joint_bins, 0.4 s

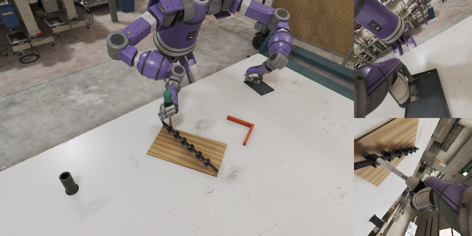R joints 86 75 -79 119 -6 -87 16, 500 -485 919, 11 -98 -19, 98 13 -14, 0, tips 35 64 103, 20 37 68, 6 36 68, -9 34 61. L joints 103 44 -96 91 112 -89 -118, 401 181 770, -2 -1 -100, 95 32 -2, 3, tips 18 -34 107, 18 -60 108, 6 -44 74, -10 -40 66. Torso joints 370. Base. Camera 1148 -800 1596, -61 39 -69, 53 85 1

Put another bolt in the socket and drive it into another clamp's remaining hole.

139 129 140 107 184 157 100 0 128 128 128 129 128 129 128 128 128 128 128 128 124 128 128 125 126 131 126 7 128 128 128 128 128 128 128 128 128 128 128 128 128 128 128 128
